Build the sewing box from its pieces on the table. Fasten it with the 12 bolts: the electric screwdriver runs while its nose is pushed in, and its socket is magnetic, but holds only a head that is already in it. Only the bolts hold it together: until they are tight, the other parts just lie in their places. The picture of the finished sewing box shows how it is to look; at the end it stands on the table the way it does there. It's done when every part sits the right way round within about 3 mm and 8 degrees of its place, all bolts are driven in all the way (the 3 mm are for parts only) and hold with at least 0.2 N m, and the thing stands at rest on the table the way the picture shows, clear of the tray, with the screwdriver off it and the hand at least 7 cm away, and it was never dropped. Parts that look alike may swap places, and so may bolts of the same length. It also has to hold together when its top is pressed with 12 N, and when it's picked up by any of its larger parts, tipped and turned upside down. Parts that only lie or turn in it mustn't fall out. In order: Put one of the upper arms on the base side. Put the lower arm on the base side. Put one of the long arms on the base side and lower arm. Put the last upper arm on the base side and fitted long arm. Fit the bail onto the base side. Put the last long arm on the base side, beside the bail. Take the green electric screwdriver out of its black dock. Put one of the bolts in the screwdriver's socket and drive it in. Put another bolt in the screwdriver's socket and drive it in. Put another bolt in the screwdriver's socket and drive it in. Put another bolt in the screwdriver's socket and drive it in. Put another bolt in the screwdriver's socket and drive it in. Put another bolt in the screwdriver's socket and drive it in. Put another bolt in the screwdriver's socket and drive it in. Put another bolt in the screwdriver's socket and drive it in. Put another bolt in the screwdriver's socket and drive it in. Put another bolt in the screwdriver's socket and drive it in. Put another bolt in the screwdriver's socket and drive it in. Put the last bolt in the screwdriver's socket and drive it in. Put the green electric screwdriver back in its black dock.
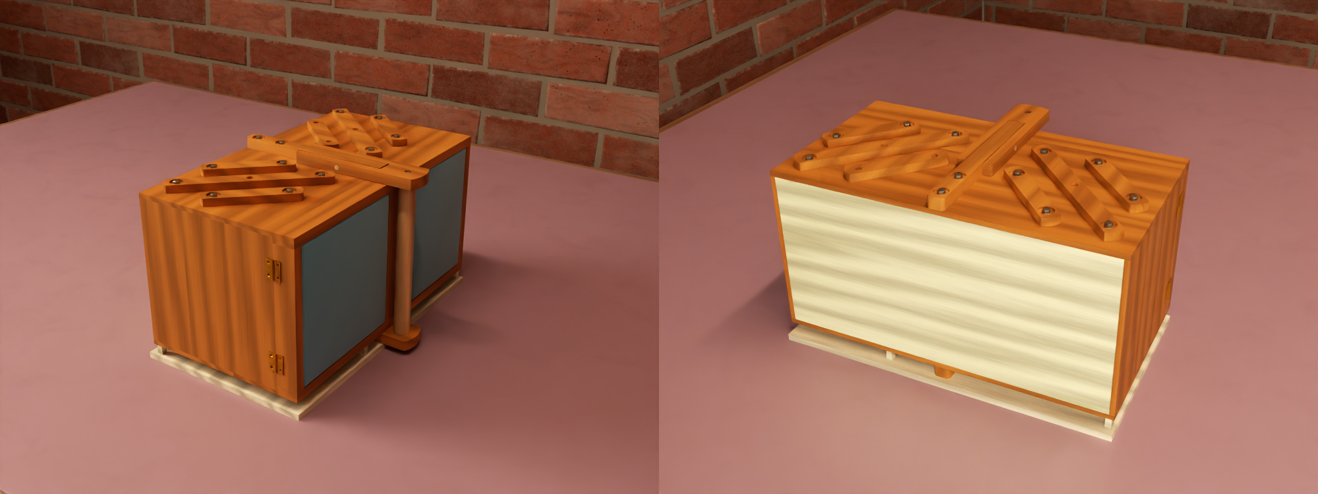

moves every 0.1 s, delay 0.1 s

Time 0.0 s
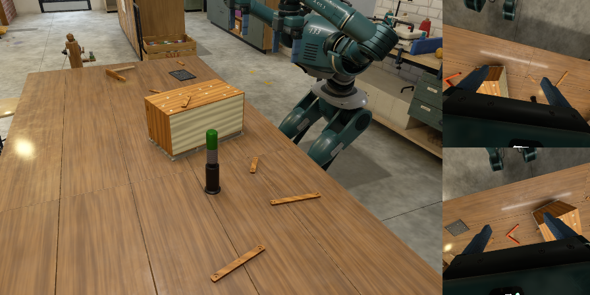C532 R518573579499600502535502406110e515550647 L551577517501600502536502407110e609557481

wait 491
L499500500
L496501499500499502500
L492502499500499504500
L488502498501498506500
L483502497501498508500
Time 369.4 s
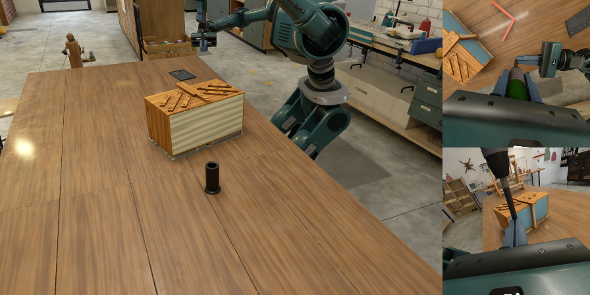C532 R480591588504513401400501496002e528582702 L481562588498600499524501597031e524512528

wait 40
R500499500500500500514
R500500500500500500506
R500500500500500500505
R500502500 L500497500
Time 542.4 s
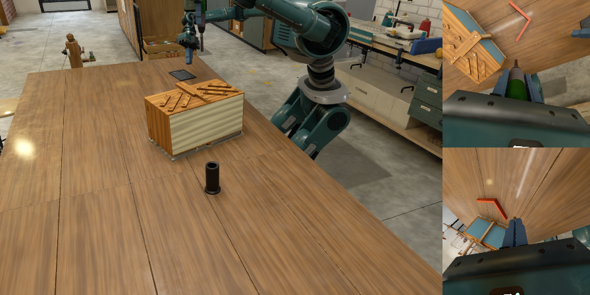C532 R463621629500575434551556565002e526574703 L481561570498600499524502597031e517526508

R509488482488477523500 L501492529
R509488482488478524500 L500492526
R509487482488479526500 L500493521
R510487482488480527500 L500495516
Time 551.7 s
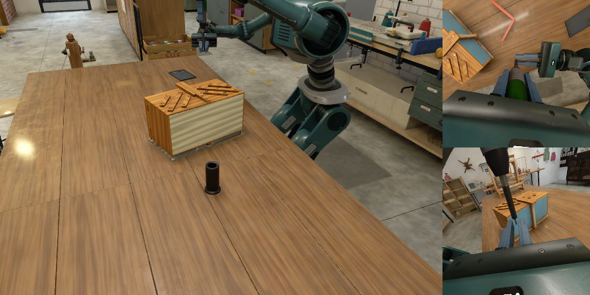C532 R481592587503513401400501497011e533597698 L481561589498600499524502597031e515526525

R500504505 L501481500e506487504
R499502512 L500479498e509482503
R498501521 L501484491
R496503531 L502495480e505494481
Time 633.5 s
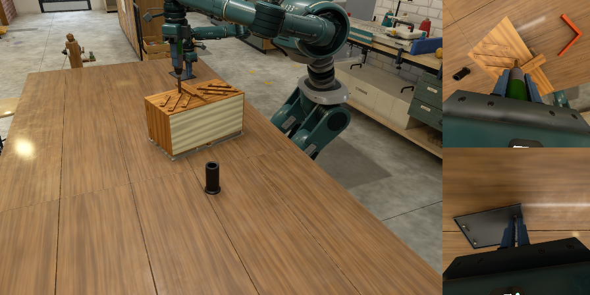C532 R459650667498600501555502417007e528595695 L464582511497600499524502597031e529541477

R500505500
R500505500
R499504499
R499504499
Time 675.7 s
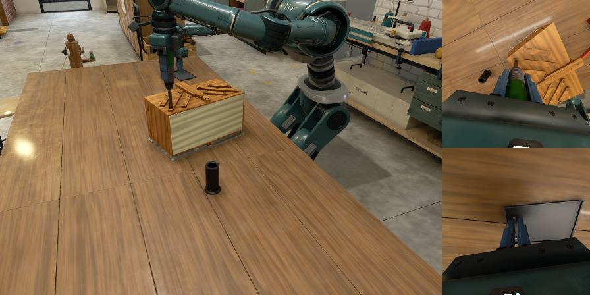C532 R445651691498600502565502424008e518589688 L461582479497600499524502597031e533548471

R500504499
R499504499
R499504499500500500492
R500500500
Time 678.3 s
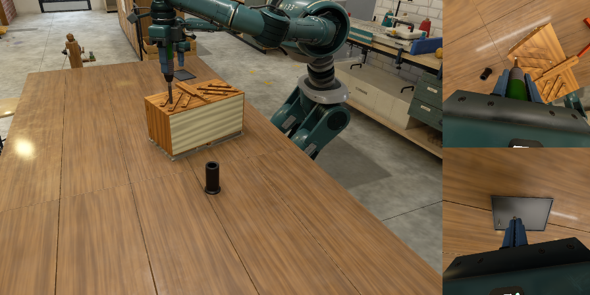C532 R449640680498600494578498438002e521588693 L461575480498600499524502597031e532546472

R513485466488467504500 L506487529e503483503
R512486467487466506500 L507491534
R511487469487466507500 L507494535e499492504
R510487471487467509500 L507494536
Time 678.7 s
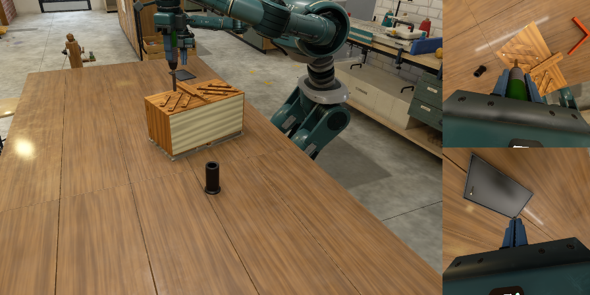C532 R454634666498597476599498484002e525588696 L463571493497600499524502597031e532540474

R511488472487468511500 L507493536e498487507
R510487474488468513500 L507493536
R510487474488468514500 L508493536
R510487474487469515500 L508494536
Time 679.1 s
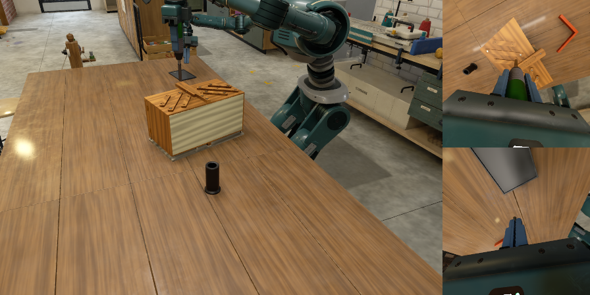C532 R458628654498590457593517531002e528589698 L466568509497600499524502597031e531536477

R510487475487470516500 L508493535
R509487476487471518500 L508493536
R509488475487472519500 L507494536
R509488475487473521500 L507494536e492491516
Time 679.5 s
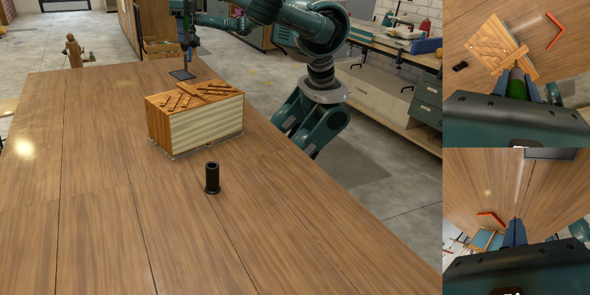C532 R462623643499580440563547562002e530591699 L469565524497600499524502597031e528533482

R509488476487474522500 L507494536
R509489476488475523500 L508494535
R508489476488476525500e505514495 L507494535
R508487476487477526500 L506494535
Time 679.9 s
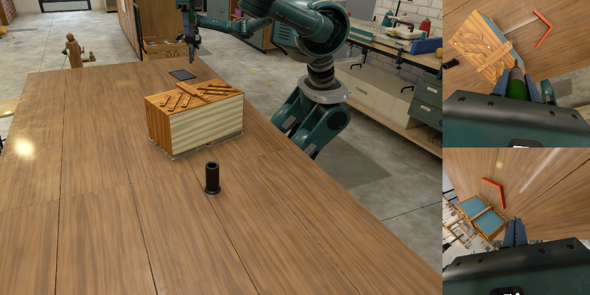C532 R465617630500566425510575565002e533597698 L473563542497600499524502597031e523529491

R509486477487478526500 L507494536
R509486477487480528500 L507495536
R509486475487481529500 L507495535
R509486474487482529500 L507495535
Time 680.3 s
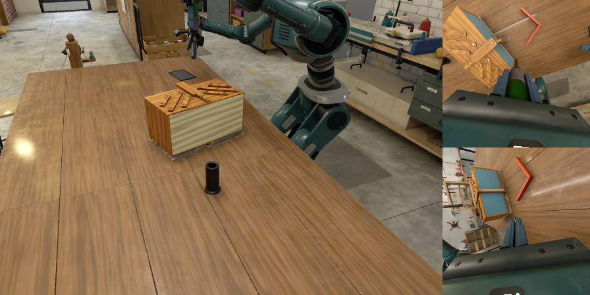C532 R468611620502552415465580548002e535601696 L475561556497600499524502597031e520527498

R510486474487484530500 L507494536
R511486474487486531500 L507493536
R512485473487487531500e506521482 L507493536
R513484471488488532500 L507494534
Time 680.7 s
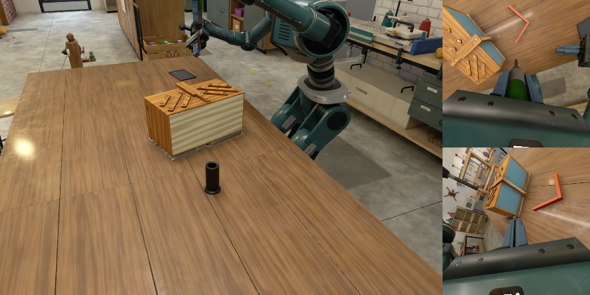C532 R473603607503533406419556518002e538611689 L479558574498600499524502597031e517524513

R513482469488489533500 L506494531
R513481468488491531500 L505495526
R513483469489494528500 L504497521
R511486474491496522500 L503498515
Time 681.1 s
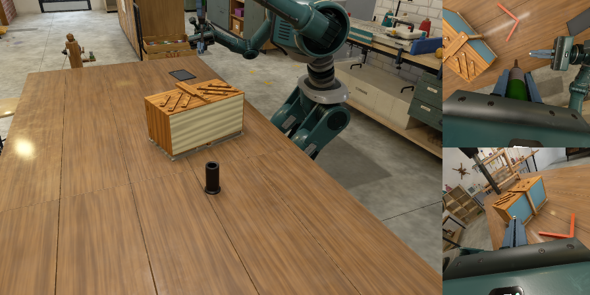C532 R478595594504520402402519500002e539617682 L481557584498600499524502597031e516523521

R507490483494498514500 L503499509
R504495490497499507500 L502499505
R502498496
hold
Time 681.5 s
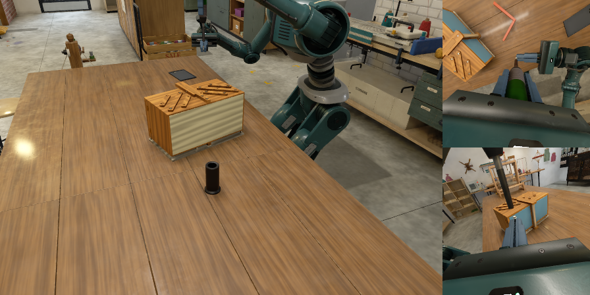C532 R481591588503513401400501497002e539621676 L482556588498600499524502597031e516522525

L500499500
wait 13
L500501501
L501505502
L501508502
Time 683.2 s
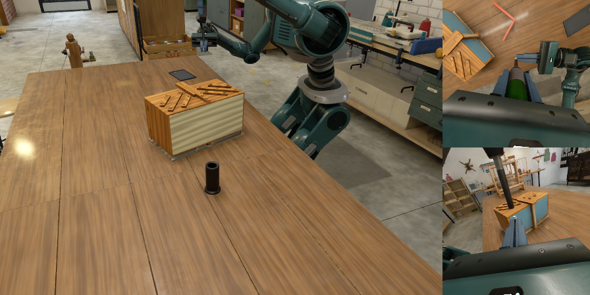C532 R481591588503513401400501497002e539621676 L482556588497600499524502597031e516522525

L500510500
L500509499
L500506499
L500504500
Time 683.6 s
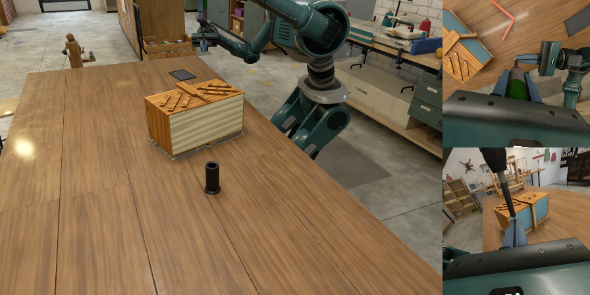C532 R481591588503513401400501497002e539621676 L482561589498600499524502597031e515524525

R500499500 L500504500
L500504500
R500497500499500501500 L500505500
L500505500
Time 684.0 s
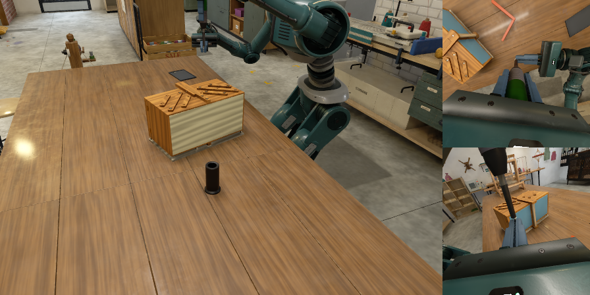C532 R481592588504514401400501497002e539621676 L482562589497600499524502597031e515525524

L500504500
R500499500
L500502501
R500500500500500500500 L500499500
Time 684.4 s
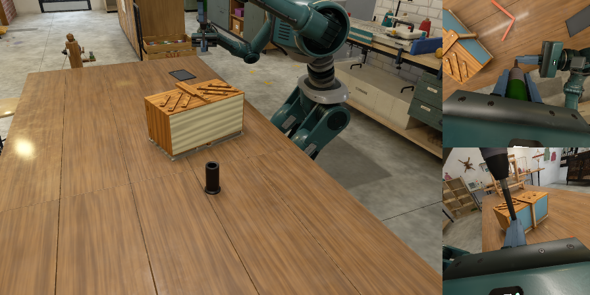C532 R481592588503513401400500497000e539621676 L482563589498600499524502597031e515525524

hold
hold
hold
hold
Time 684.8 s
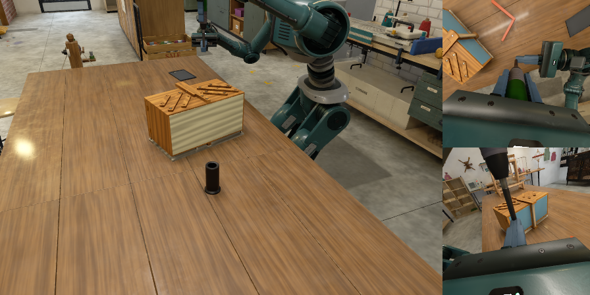C532 R481592588503514401400500497000e539621676 L482563588497600499524502597031e515525524

hold
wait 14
R500500500500500500514
R500500500500500500508
hold
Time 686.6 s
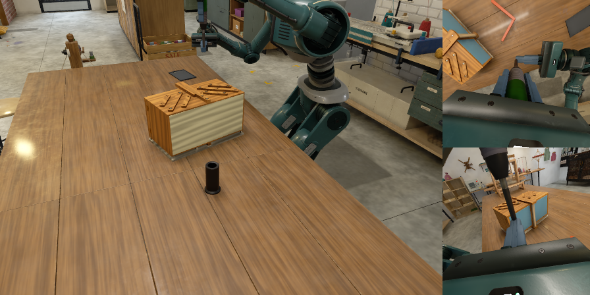C532 R481592588503514401400500497006e539621676 L482563589498600499524502597031e515525524

hold
R500500500500500500505
R500501500 L501496500
R500504500 L501492500
